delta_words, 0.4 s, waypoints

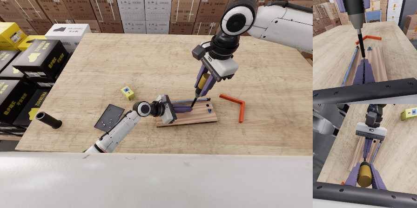R 177 389 305, -1 100 0, -32 -1 95, 34. L 165 547 303, 87 43 24, 27 0 -96, 2. Base. Camera 594, 0 86 52, 100 0 0

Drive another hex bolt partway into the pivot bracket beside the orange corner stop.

R up 3 cw 41 close 10 L near 1 open 1 B500500500
